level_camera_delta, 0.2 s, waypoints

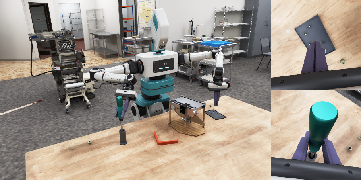R -123 565 1128, -29 64 -71, -93 0 38, 30. L 578 675 1464, 0 100 0, -100 0 3, 2. Base. Camera 768, -2 34 94, 100 5 0

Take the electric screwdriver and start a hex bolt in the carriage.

R502483501500499500470 L492493497493508509499 B500500500
